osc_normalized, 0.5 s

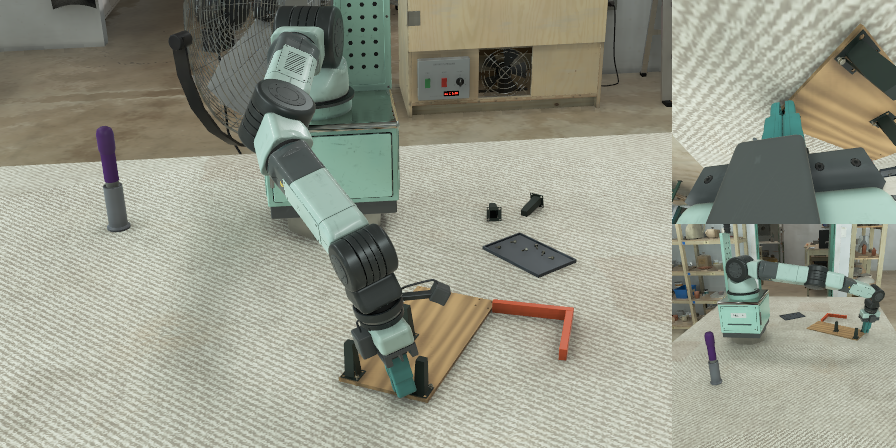R 634 85 27, -7 23 -97, -96 -30 0, 5. Camera 1819 -7 840, -91 0 -42, 3 100 -4

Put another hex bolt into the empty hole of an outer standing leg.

[-0.002, 0.002, -0.020, 0.000, 0.000, 0.000, 0.87]
